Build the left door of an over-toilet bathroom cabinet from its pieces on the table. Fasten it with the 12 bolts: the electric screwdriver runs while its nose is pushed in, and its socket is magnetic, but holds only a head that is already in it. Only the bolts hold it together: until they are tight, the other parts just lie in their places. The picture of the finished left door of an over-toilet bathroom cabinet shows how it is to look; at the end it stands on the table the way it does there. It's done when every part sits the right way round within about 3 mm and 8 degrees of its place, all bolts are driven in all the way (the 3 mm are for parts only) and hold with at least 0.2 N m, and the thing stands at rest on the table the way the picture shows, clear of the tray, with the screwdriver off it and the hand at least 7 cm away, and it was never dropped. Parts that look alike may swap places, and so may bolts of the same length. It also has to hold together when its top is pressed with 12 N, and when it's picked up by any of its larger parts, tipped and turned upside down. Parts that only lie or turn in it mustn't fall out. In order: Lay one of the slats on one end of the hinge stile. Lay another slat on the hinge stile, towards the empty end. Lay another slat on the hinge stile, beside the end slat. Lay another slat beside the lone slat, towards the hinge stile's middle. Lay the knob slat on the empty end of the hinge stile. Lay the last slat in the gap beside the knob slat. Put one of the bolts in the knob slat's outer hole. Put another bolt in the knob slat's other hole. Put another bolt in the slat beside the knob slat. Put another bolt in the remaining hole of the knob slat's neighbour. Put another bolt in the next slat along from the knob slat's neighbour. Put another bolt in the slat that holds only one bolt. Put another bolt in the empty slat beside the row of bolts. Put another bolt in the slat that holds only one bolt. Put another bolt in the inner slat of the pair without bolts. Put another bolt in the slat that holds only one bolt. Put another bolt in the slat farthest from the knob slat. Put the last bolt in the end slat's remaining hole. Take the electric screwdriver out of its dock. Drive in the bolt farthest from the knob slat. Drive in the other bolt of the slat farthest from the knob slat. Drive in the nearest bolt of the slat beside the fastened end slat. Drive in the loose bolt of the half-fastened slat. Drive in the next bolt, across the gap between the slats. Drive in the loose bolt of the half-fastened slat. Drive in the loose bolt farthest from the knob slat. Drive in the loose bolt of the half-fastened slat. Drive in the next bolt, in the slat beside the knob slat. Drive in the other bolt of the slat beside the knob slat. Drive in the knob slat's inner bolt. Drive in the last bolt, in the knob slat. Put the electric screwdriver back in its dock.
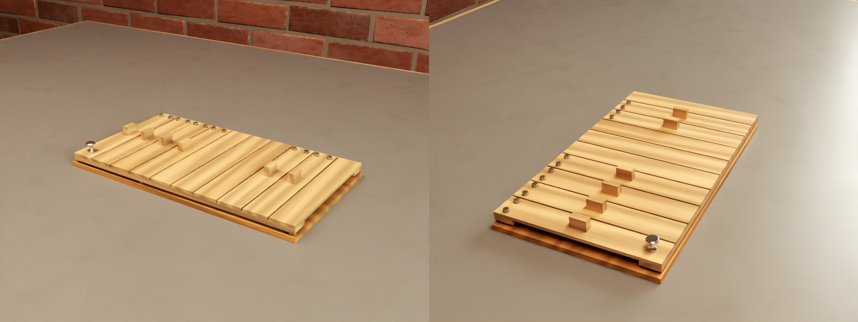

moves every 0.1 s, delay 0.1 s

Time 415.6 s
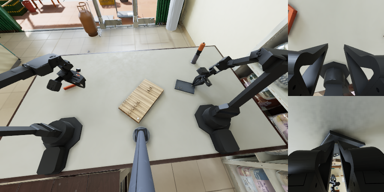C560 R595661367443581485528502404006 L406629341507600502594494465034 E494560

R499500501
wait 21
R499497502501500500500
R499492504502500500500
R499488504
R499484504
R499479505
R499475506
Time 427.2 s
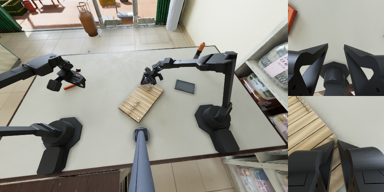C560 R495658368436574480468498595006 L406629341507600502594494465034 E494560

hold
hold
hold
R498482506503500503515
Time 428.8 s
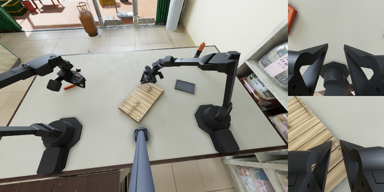C560 R495653368436574480468498595012 L406629341507600502594494465034 E494560

R531476496525481493500
R546484494533473488500
R556487492536467484500
R560488493537463481500
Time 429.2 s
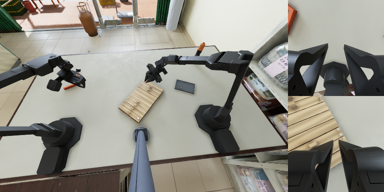C560 R506650367448584487448481583011 L406629341507600502594494465034 E494560

R563489493536461481500
R564490494534459482500
R566491494532459484500
R567491495531460486500
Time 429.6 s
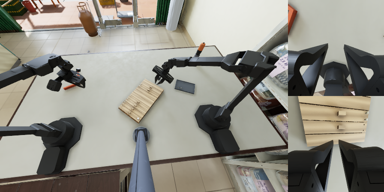C560 R526650364470595502414473544011 L406629341507600502594494465034 E494560

R567491495531461489500
R566492495532462491500
R566495496532464491500
R564498496532466490500
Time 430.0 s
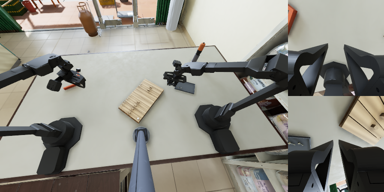C560 R547650362479595522402480495011 L406629341507600502594494465034 E494560

R557502497528472490500
R548506498524478491500
R534510499517486493500
R521512500
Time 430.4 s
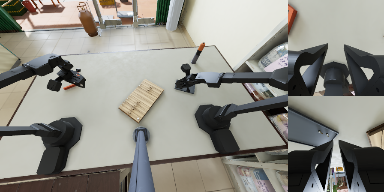C560 R565652360480589542407497462011 L406629341507600502594494465034 E494560

R510510501505497498500
R504506502
R502504502
hold
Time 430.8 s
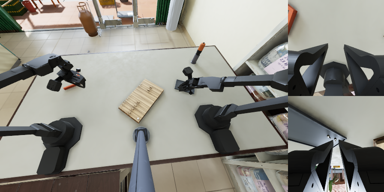C560 R569655360481587546409502458011 L406629341507600502594494465034 E494560

hold
hold
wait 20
R499499503
R496500509
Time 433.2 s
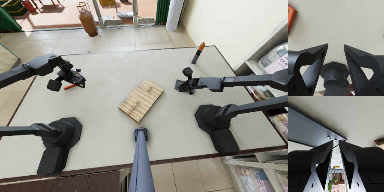C560 R569656360481587546409502458011 L406629341507600502594494465034 E494560

R492501516501501502500
R490501521
R489502522
R491503518502500502500
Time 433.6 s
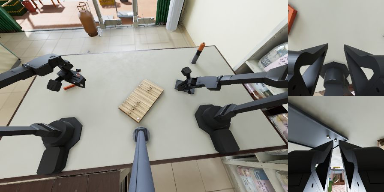C560 R568658363481587546409502458011 L406629341507600502594494465034 E494560

R494504512
R497504507
R500502504501500501500
R503500503501499500500
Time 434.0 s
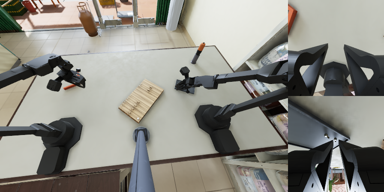C560 R567660365481586546409502458011 L406629341507600502594494465034 E494560

R506498503
R507497504
R506495505501500501500
R502491506502501502500
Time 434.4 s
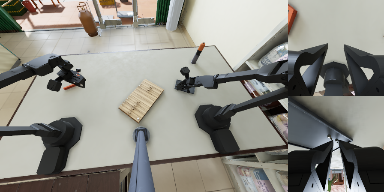C560 R569661366481587546410503457011 L406629341507600502594494465034 E494560

R498487507502502504500
R497487506500511508500
R497488506498520513500
R499491504495529518500
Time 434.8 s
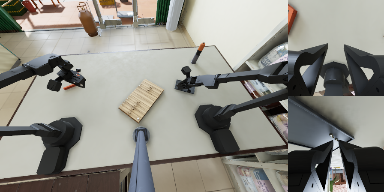C560 R569660366481587546407499462011 L406629341507600502594494465034 E494560

R500494502493532520500
R501495501493534520500
R501495500492535520500
R500495500492534520500
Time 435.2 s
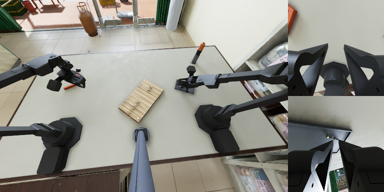C560 R570659366480587545402478498011 L406629341507600502594494465034 E494560

R500494501492534520500
R501494501492535520500
R501494501492535520500
R500494501492534520500
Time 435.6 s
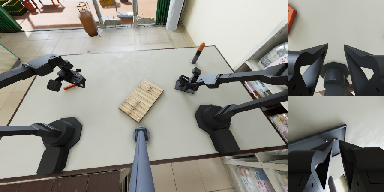C560 R570659365479587544415461536011 L406629341507600502594494465034 E494560

R501495501492534520500
R500495502492535520500
R500494502491535520500
R500494502491535520500
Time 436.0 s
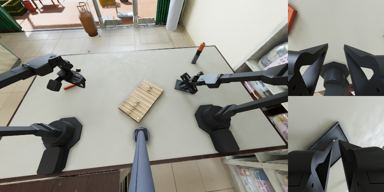C560 R570659365478587544445452568011 L406629341507600502594494465034 E494560

R500494502491535520500
R500494502491535520500
R500494502491535520500
R501495501491535519500
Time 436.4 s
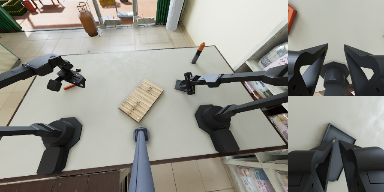C560 R570659364476587542485453587011 L406629341507600502594494465034 E494560

R501495501491535519500
R501495501491534519500
R501494502491535519500
R501494502490535519500
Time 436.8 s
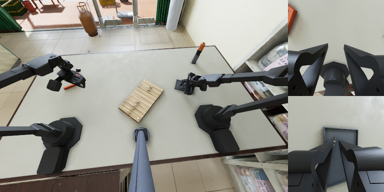C560 R571658364475587542527465590011 L406629341507600502594494465034 E494560

R500494502490535519500
R500494501490535519500
R500494502490535519500
R500494501490535519500
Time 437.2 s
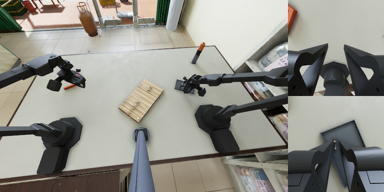C560 R571658364474587541565485575011 L406629341507600502594494465034 E494560

R501495501490535518500
R501495501489535518500
R501495501489535518500
R501495502489535518500
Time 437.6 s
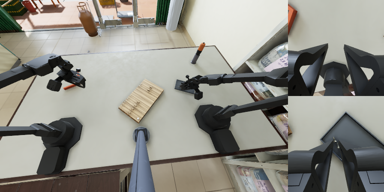C560 R571658363473588540589507545011 L406629341507600502594494465034 E494560

R501494502489535518500
R501494501490535518500
R501494501490535518500
R500495501489535518500
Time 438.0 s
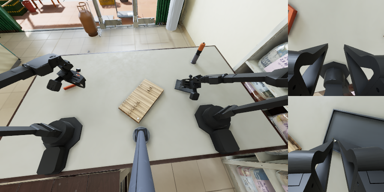C560 R571658363471588539596529506011 L406629341507600502594494465034 E494560

R500494502489535518500
R501494502489535518500
R501494502489535517500
R501495502488535517500
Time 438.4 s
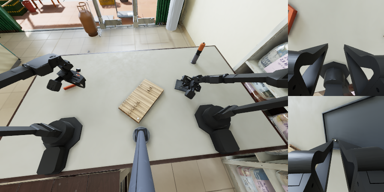C560 R571657363470587538583544466011 L406629341507600502594494465034 E494560

R501495501488534517500
R500495502488534517500
R500495502488535517500
R500495501488535517500
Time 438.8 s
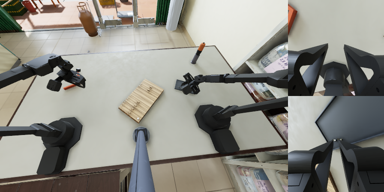C560 R572657362469587537555548432011 L406629341507600502594494465034 E494560

R501495501488535517500
R501495501488534517500
R501495502488535517500
R501495502488535516500
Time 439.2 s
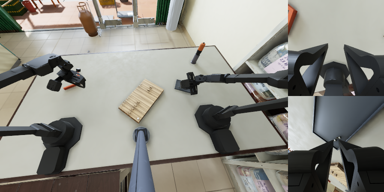C560 R572657362467587536516543411011 L406629341507600502594494465034 E494560

R501495502487535516500
R501495501487534516500
R501495502487534516500
R501494502487534516500
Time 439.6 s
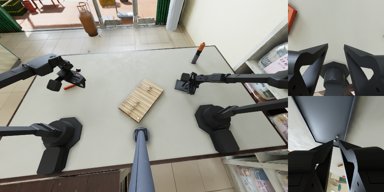C560 R572657362466587535474528407011 L406629341507600502594494465034 E494560

R501495502488533516500
R501494502490528513500
R500495502492523511500
R500495502495516507500
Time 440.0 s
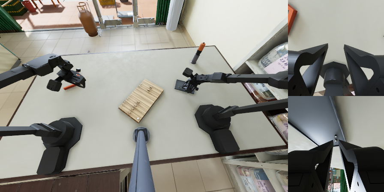C560 R572656362465587535441508420011 L406629341507600502594494465034 E494560

R500496502497510505500
hold
hold
hold
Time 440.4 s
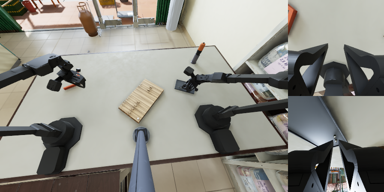C560 R572656361465587534433502426011 L406629341507600502594494465034 E494560

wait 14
R498497505502502501500
R491500511
R485503515
R483505516502501501500
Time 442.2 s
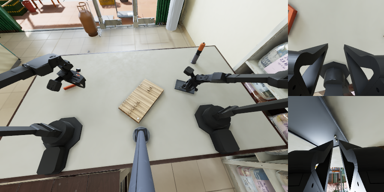C560 R572657362465587535432502427011 L406629341507600502594494465034 E494560

R485506514
R492508508502501501500
R496508504501500500500
R498506502
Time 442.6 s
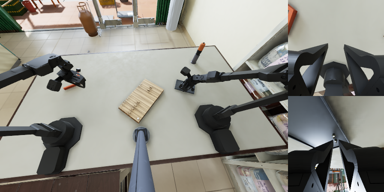C560 R569660365465587536431502427011 L406629341507600502594494465034 E494560

R498504501
hold
R498500500501500501489
hold
